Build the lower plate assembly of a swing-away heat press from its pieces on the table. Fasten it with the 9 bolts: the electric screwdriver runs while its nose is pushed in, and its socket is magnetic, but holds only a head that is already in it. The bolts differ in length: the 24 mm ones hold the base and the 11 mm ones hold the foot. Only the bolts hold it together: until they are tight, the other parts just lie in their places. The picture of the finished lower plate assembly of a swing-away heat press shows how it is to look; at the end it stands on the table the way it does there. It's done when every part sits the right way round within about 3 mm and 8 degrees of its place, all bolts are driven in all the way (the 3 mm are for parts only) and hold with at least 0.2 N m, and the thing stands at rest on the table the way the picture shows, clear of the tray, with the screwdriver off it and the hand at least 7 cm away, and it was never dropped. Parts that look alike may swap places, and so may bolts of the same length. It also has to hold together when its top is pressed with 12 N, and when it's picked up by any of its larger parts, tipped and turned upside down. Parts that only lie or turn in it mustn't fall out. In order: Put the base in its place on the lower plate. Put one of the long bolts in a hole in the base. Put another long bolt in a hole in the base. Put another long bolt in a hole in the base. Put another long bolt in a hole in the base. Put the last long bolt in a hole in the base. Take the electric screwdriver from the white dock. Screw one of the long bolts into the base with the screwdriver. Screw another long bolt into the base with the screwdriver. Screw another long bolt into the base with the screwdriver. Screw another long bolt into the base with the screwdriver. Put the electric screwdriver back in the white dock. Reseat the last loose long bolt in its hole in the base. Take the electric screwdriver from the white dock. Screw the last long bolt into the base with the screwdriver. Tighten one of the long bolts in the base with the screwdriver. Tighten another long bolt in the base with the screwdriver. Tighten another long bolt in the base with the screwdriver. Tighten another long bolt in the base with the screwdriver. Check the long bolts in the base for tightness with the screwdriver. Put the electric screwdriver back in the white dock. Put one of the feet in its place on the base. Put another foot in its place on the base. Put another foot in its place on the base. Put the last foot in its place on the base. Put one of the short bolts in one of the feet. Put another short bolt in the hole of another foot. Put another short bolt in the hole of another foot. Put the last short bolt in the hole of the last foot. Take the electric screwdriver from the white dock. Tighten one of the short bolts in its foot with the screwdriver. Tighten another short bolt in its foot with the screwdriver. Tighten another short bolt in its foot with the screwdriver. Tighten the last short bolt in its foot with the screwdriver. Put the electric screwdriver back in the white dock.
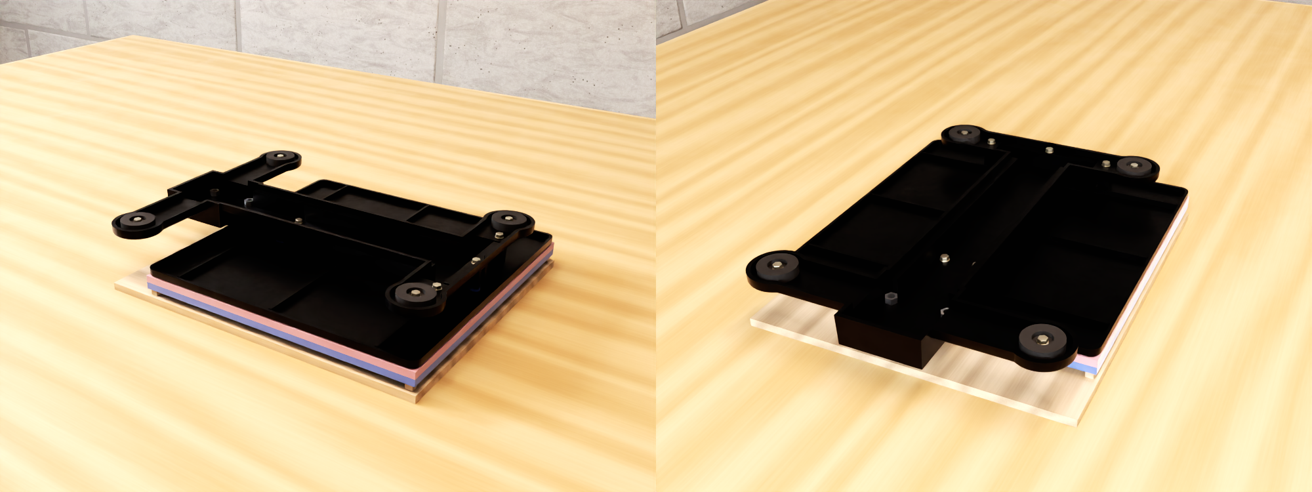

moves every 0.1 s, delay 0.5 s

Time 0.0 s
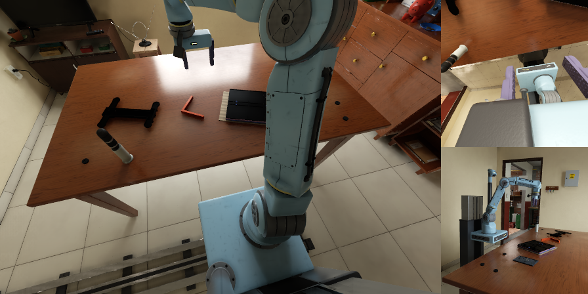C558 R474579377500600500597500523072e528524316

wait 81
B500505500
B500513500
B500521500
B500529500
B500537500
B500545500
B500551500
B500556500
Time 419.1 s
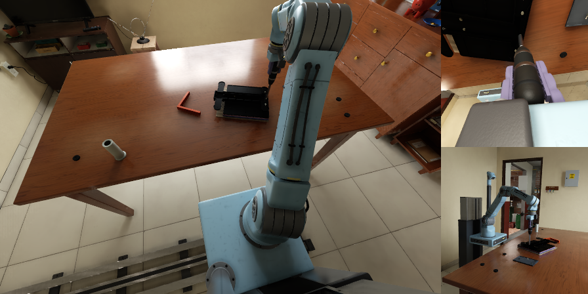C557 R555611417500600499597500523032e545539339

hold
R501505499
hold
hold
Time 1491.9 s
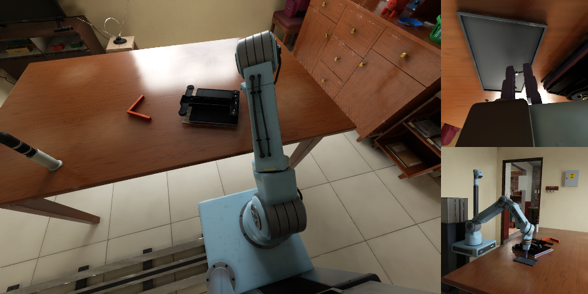C558 R543650423499600500406499467014e521559355

R501502497500519500500
R501504498500511500500
R501505500500505500500
R500504500
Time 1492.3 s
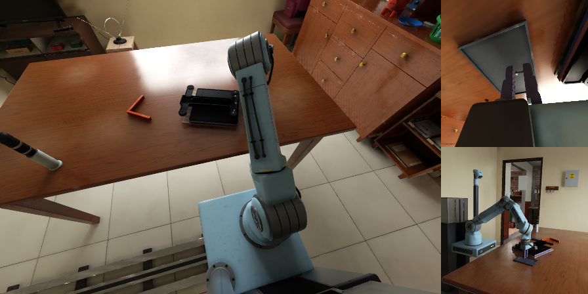C558 R543650421499600500401499511014e517560355

R500502500
hold
hold
R500500500
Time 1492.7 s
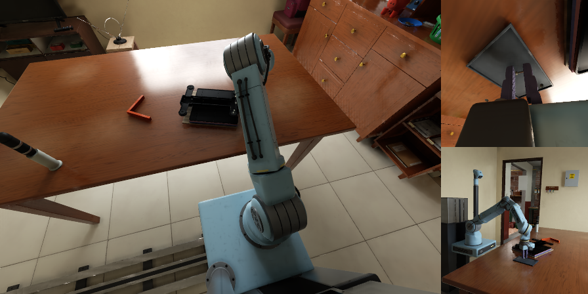C558 R544651421499600500406499535014e515561355

hold
hold
hold
R500500500500500500503
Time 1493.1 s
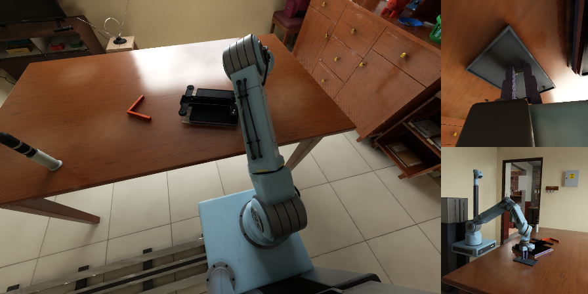C558 R544652421499600500406499535014e515561356

hold
R500500500500500500505
hold
hold
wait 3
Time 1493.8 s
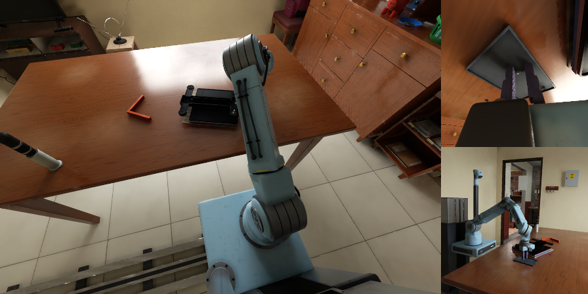C558 R544652421499600500406499535018e515561356

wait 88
R500497500
R501492500
R500486505500497500500
R497482511500492500492
R494482523500484500500
R492484533500477500500
R492488535500476499500
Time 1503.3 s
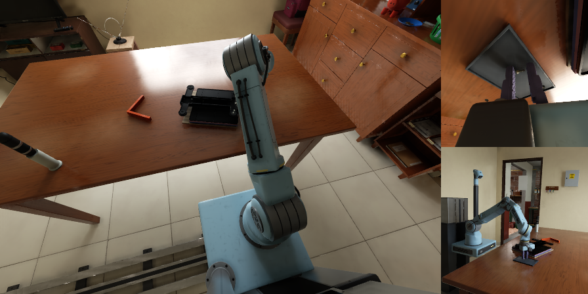C558 R544650421499600500406499535019e515560355

R492490531500478499500
R495497520500486500500
R498504509500494500500
R500505502
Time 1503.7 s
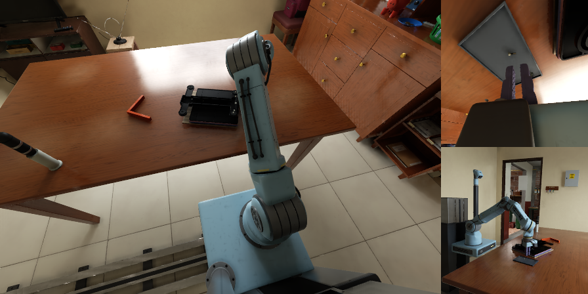C558 R542642432500600500400500509011e519563357

R500503501
hold
R500500500
hold
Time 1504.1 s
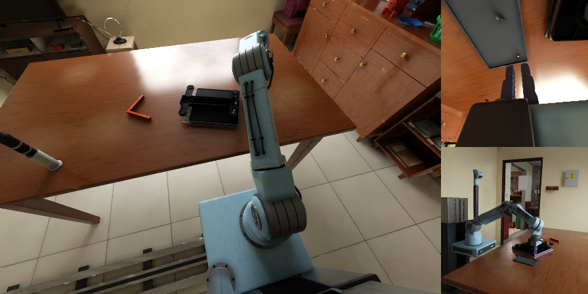C558 R540641439500600500400500492011e522570362

hold
hold
hold
hold
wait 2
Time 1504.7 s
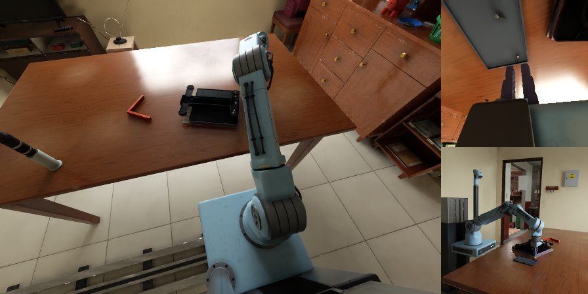C558 R540642439500600500400500491011e522570362

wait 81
R500501500
R500505500
R499510500500499500500
R499515500
R500518500
R501516500
R501512499
R500507499
R500504500
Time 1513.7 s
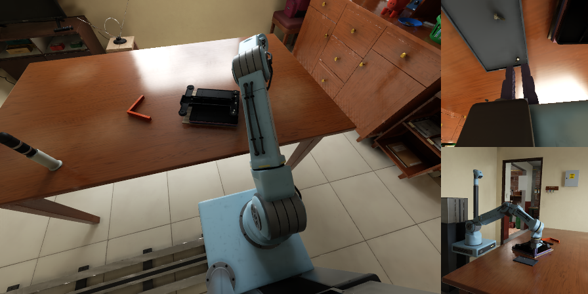C558 R540646439500600500400500491011e522572363

hold
hold
hold
hold
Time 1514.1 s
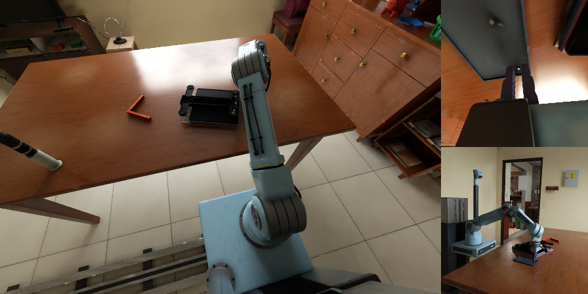C558 R540652439500600500400500491011e522574364

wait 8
R500501500
R500502500
hold
hold
hold
hold
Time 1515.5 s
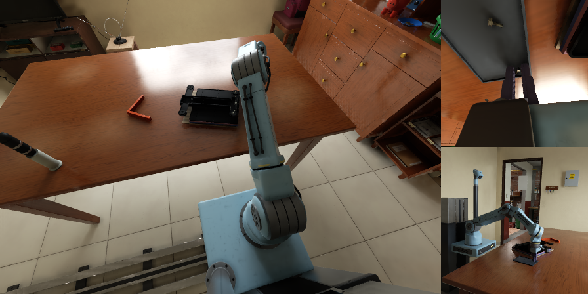C558 R540652439500600500400500491011e522574364

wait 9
R500500500500500501496
hold
hold
hold
hold
R500500500500500500497
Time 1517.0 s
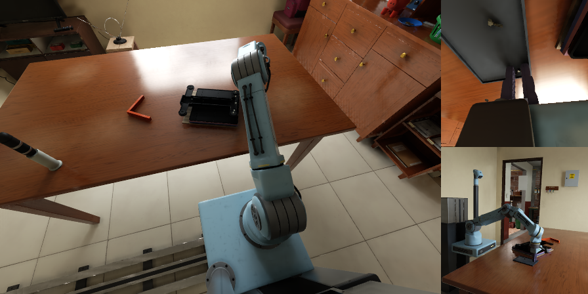C558 R540652439500600500400500491009e522574364

hold
hold
hold
hold
hold
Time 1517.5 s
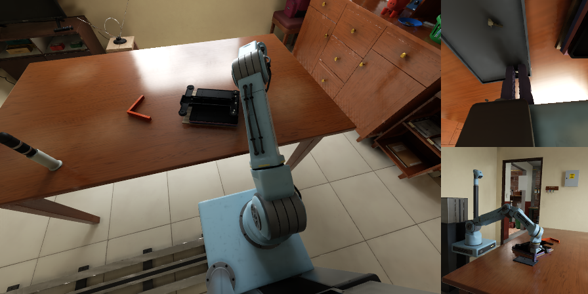C558 R540652439499600500400500491006e522574364

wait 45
R500497500500499500500
R500494500500498500500
R503493498500491500500
R506496497500481500500
R509499496500474500500
R509501495500472499500
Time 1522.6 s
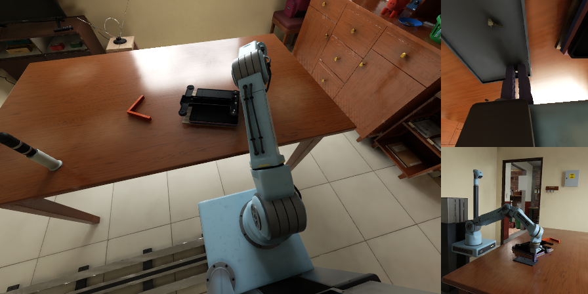C558 R540652439499600500401500490006e522574364

R510500495500472500500
R509499495500472500500
R510500495499472500500
R509500495500471500500
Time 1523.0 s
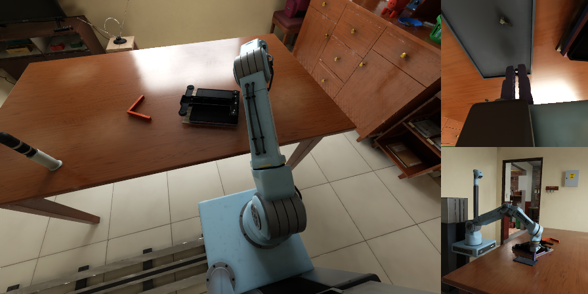C558 R542650438499600500404500471006e525571363

R510500495500472500500
R509500494500473500500
R506502496500479500500
R504503498500487500500
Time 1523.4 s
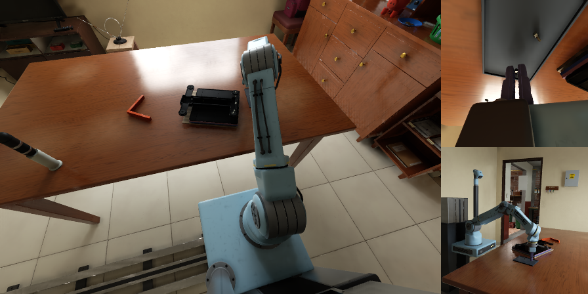C558 R546650435500600500428500430006e530568362

R502504500500495500500
R500504500
R499503500
hold
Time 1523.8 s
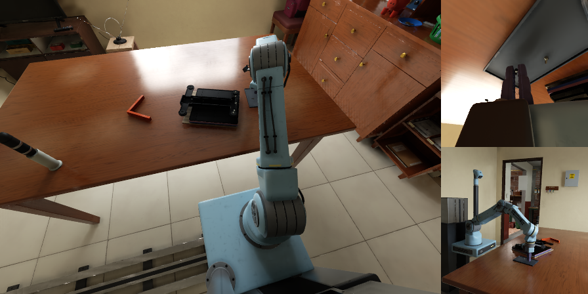C558 R550650433500600500458500409006e535565361

R500501500
hold
hold
hold
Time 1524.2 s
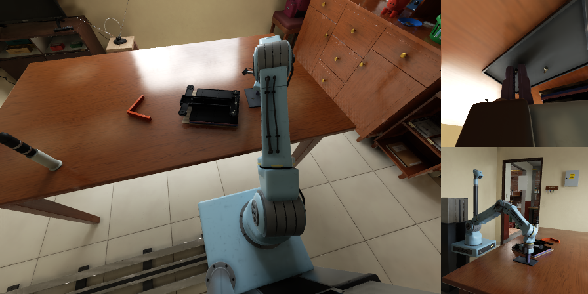C558 R551652433500600500465500406006e535566361

R500500500500499500500
hold
hold
hold
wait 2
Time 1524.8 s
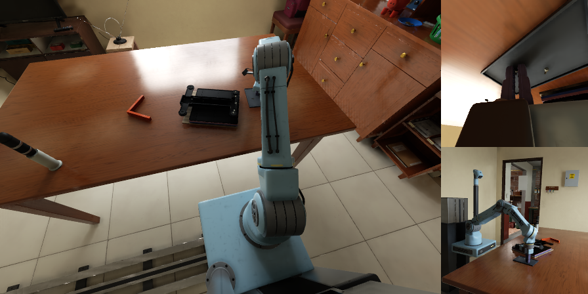C558 R551652433500600500465500406006e535566361

hold
hold
hold
hold
R500500500500500500505
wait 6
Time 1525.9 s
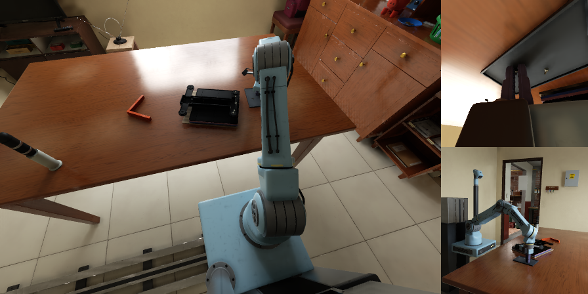C558 R551652433500600500465500406011e535566361

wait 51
R500497500
R500493501
R500488499501500504500
R500486496504500511500
R502488491507500518500
R502493488508500524500
R502496487509500528500
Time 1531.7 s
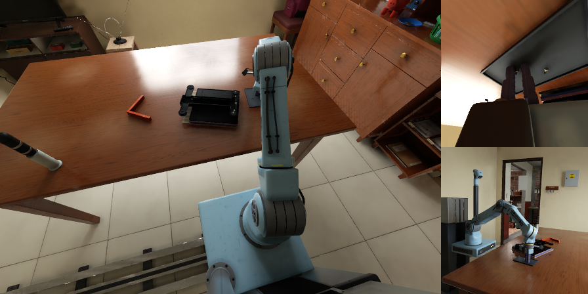C558 R551651433500600500465500406011e535565361

R502496487510500529500e558494482
R502495487511500529500
R502495486511500529500
R502495486510500529500
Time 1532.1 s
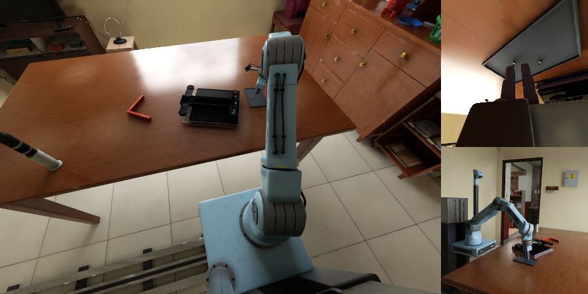C558 R551646430476597509465500406011e547558356

R503495487510500529500
R503498490508500522500
R502505494505500512500
R500507498
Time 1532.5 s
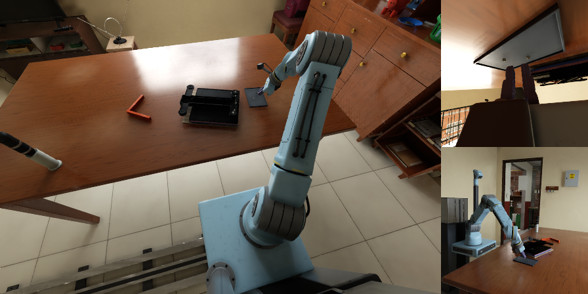C558 R551644424439576523465500406011e571557348

R500505500500500501500
R500502500
hold
hold
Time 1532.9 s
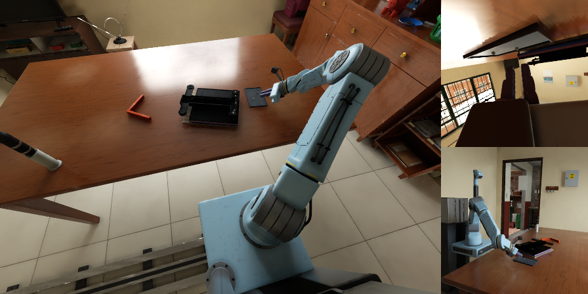C558 R552643420420551530465500406011e587563344

hold
hold
hold
hold
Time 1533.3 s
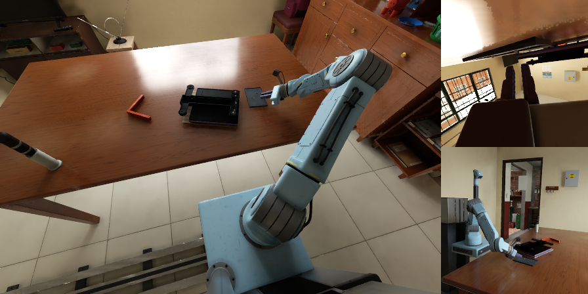C558 R552644420419550530465500406011e588564344

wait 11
R500501500
R496503501500502500500
R491505503500504500500
R485507505500505500500
R484508506500506500500
R486508505500504500500
R490506504500502500500
R493505503
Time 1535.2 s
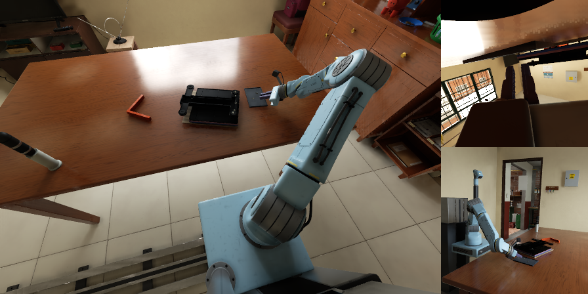C558 R551646421420550533462500407011e587564345

R495504503
R497503502
R499502500
R500501499
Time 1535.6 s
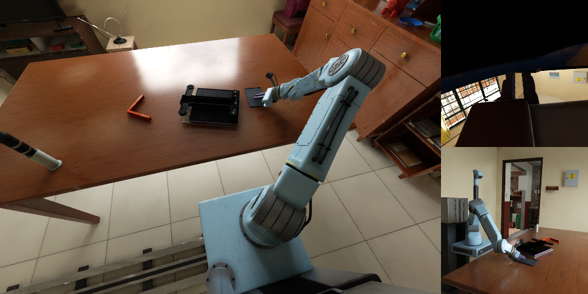C558 R545649423422550537457500410011e585565347

hold
hold
hold
hold
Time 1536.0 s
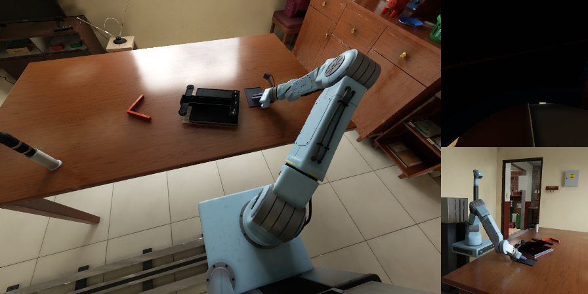C558 R543650424422550537457500410011e585566348

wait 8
R500501500500500500495
R500501500500500500495
R500501500500500500495
hold
hold
hold
hold
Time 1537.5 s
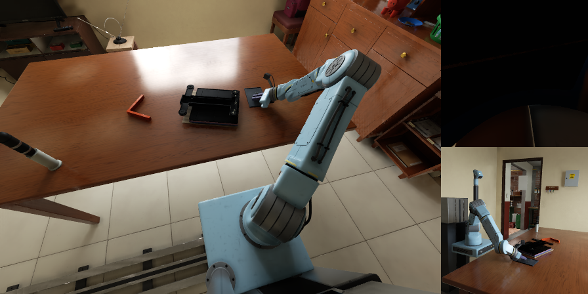C557 R543650424422550537457500410007e585566348

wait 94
R500498500
R500492500
R500481500
R500471499
R497463498499499499500
R492458496499497498500
R478465491498491495500
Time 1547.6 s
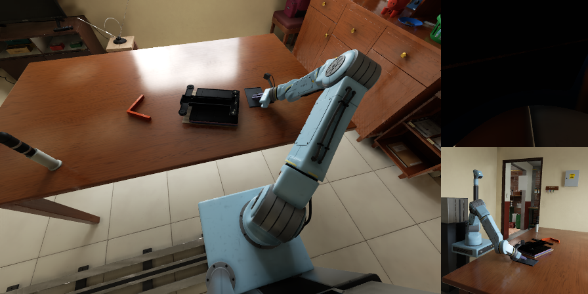C558 R543650423422550538457500410006e584565347

R464481484496484491500
R454493481496480488500
R451497479497479487500
R452497479498479486500e465489503
